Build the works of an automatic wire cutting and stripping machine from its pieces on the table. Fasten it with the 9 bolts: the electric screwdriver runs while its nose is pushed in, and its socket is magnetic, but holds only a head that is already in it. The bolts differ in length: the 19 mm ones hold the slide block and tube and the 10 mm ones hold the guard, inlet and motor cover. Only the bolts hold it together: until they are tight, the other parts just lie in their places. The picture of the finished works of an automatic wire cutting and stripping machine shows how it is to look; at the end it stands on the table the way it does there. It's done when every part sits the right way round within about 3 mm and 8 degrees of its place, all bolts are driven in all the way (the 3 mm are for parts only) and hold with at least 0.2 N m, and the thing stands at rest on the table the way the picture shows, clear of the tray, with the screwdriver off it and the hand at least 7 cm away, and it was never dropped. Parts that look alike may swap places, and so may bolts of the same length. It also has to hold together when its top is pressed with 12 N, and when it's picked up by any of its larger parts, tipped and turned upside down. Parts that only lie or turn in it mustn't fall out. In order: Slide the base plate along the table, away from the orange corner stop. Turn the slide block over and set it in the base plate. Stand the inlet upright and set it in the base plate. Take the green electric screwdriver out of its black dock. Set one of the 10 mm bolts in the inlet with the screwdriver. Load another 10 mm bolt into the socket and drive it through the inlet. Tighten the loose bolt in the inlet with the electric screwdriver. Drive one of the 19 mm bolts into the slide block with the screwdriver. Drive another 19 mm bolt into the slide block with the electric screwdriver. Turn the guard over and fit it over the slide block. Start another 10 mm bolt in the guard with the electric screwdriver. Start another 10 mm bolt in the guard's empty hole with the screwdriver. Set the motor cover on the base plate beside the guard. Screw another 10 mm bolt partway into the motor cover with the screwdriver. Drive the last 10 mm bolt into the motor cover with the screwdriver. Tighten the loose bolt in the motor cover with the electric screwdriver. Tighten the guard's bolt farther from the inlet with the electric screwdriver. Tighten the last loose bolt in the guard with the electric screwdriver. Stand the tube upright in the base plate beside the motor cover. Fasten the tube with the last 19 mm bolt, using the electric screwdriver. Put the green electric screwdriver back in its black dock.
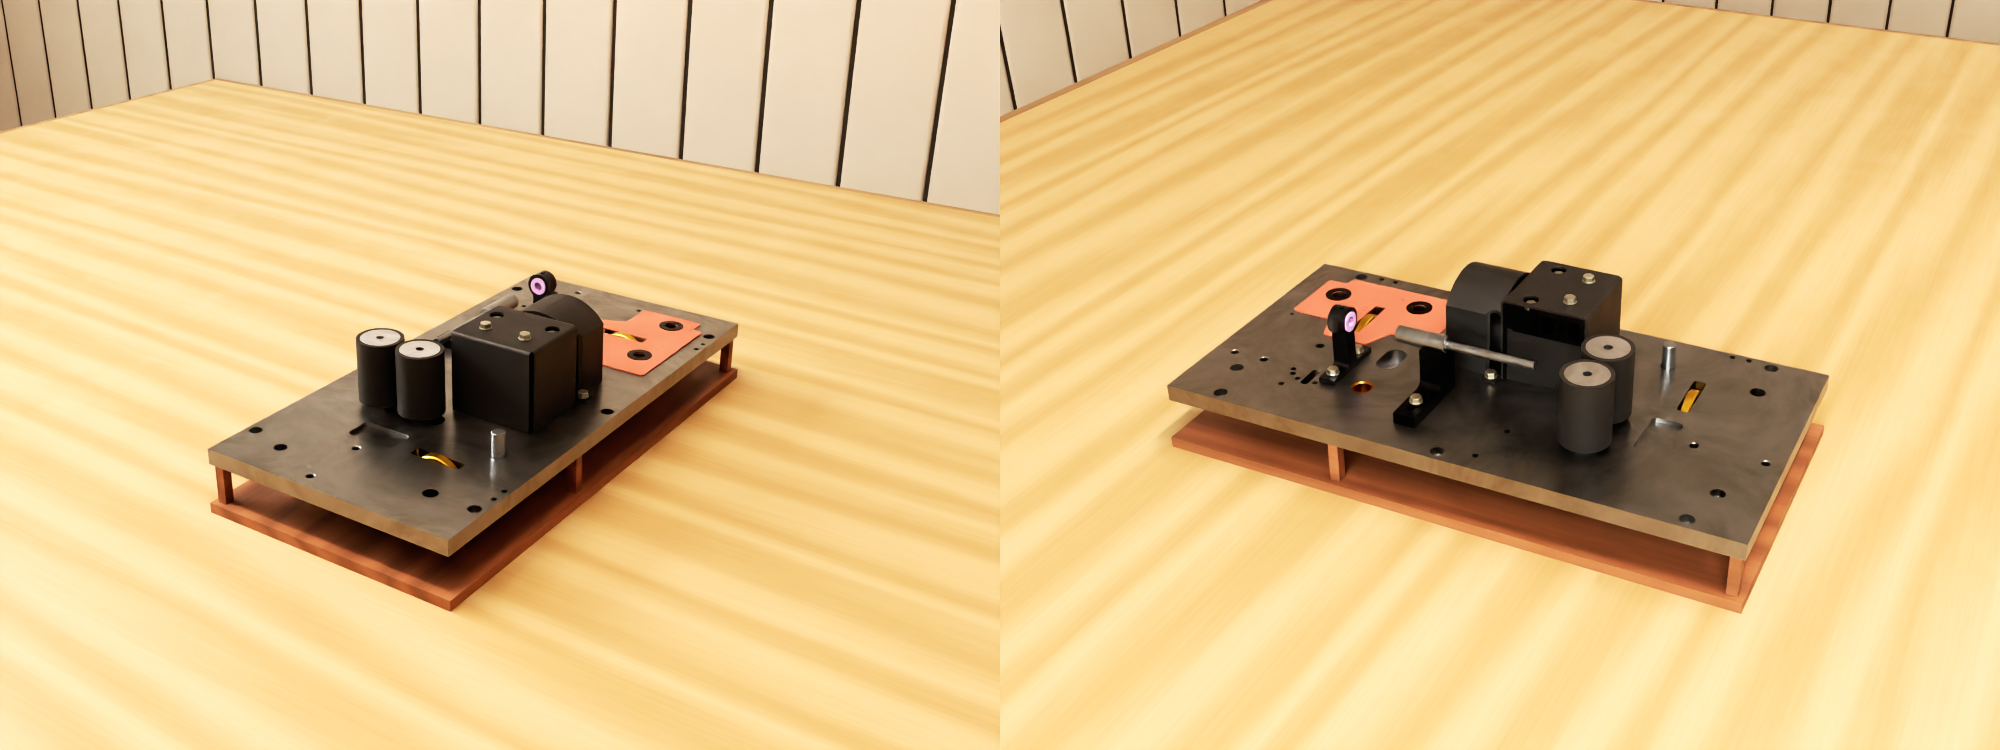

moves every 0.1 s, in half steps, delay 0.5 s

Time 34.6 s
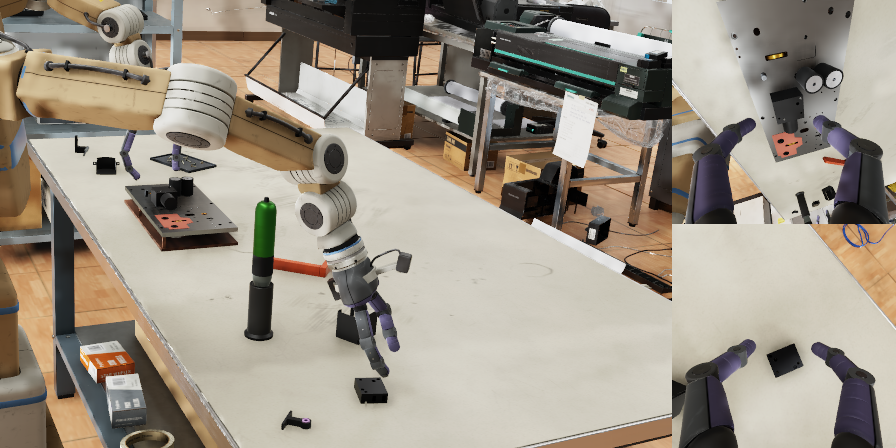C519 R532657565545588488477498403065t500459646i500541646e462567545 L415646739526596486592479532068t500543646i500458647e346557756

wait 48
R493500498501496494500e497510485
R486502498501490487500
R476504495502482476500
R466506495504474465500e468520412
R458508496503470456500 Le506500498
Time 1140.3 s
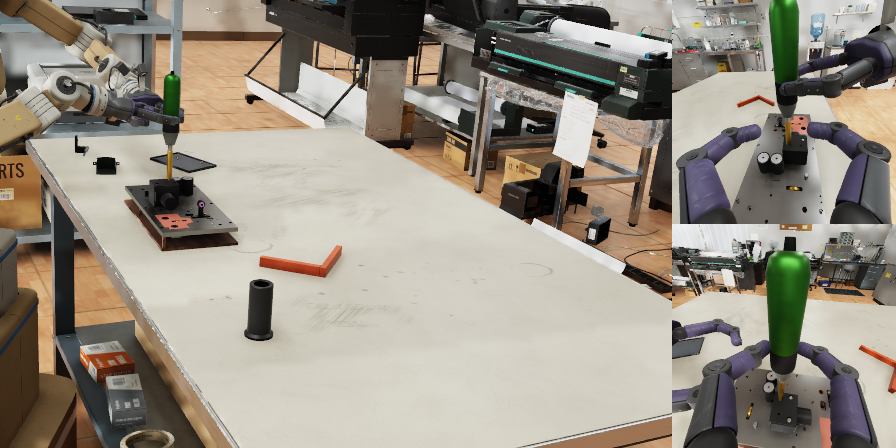C519 R421618741582526551553499415027t500478645i500521646e338623656 L414626756552517416415500447047t500532630i500468630e348604862

hold
hold
hold
hold
hold
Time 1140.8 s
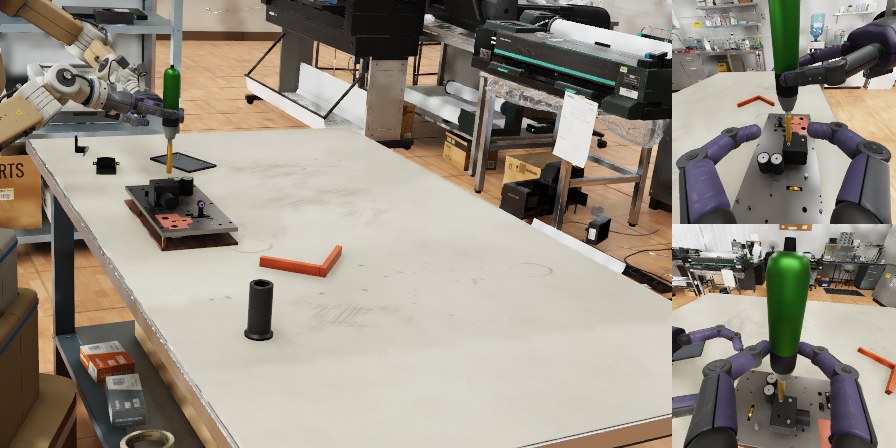C519 R421615741582526551553499415027t500478645i500521646e340622656 L414625756552517416415500447047t500532630i500468630e348604862

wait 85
R497494500 L498496501503500498500t500491500i500509500
R496488501499498498500 L496494505510502493500t500489500i500512500
R494482502495494496500 L497490512521506485500t500488500i500512500
R492478503491488494500 L497484522536512474500t500490500i500511500
R488480507487480489500 L497478537548518465500t500493500i500505500
R480484510481472484500 L497474550561524458500i500505500
R471490514476464480500 L498478561566528454500t500503499i500505498
R465492520472460478500 L499480573567532453500t500497496i500515493
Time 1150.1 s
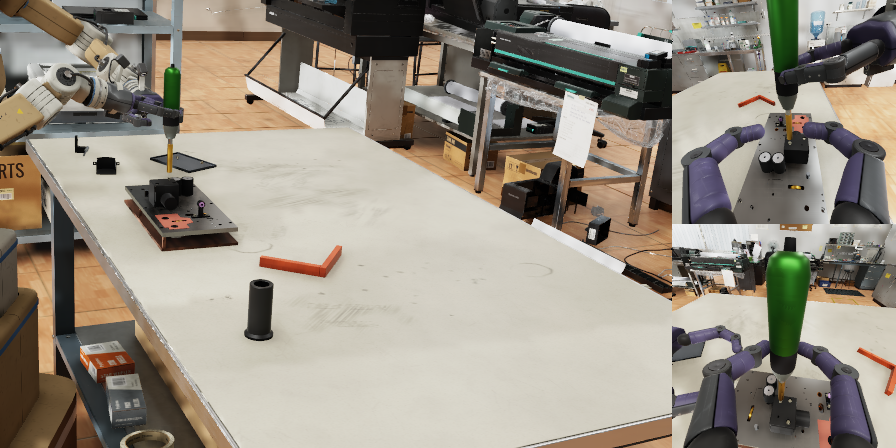C519 R421614741582526551553499416027t500478645i500521646e340621655 L414625756552519417415504448035t500526630i500474631e348603862

R462498526472458476500 L496486580569538455500t500490493i500521488e500416530
R460502529476458473500 L493490585565542457500t500490495i500515492
R458504531477458472500 L492492588563546461500t500502504i500490506
R452506535478458469500 L490498594564552463500
R452506535482458469500e513488498 L491506596561554465500
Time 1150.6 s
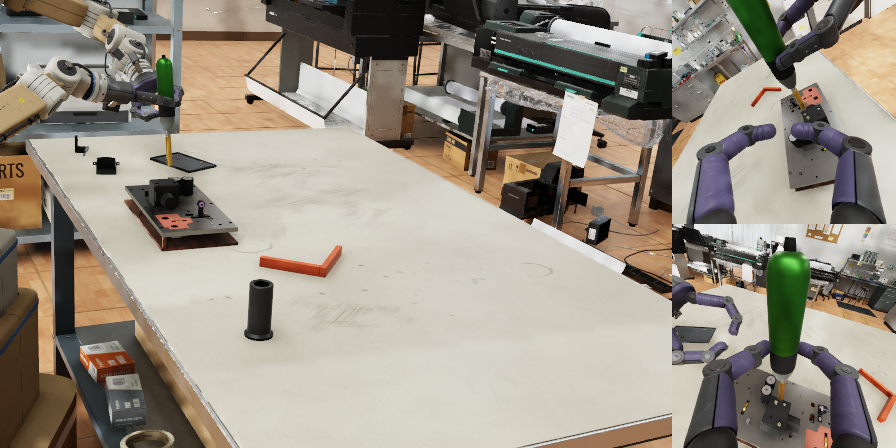C519 R417610743574525563567481429027t500478645i500521646e344616650 L414622767548539421417548473014t500516630i500485630e350588870

R448514538485458466500 L491514596559558469500t500502501
R448520538487460465500 L491520596556560472500
R443524541488460464500 L492522598556564474500i500499500
R443524541490460465500 L492526598552564477500e504466495
R443530541493458463500 L492534598552568479500
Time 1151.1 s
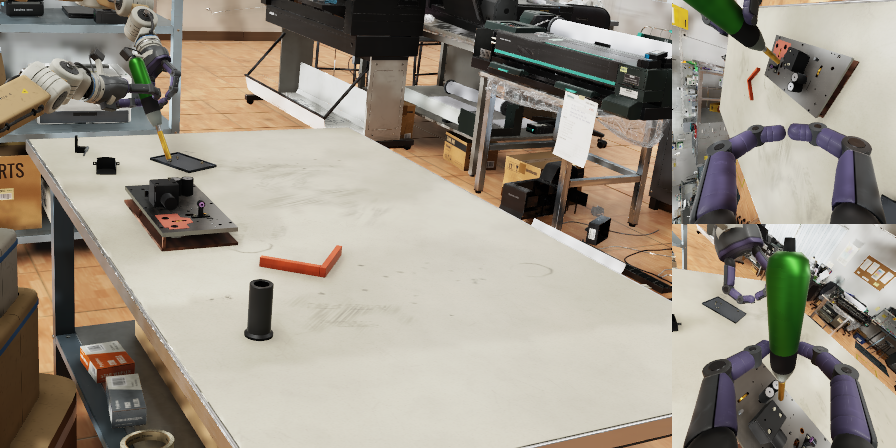C519 R406612752553526581579450464027t500478645i500521646e347610646 L412621790540564434444574538005t500513629i500491629e347570877

R448534538494460462500 L491542593548568485500
R451542538497460462500 L493550589548572487500
R454546539499460461500 L496554582545574490500
R456554537502460459500 L495562578542576494500
R459562532505462459500 L493570572540578498500
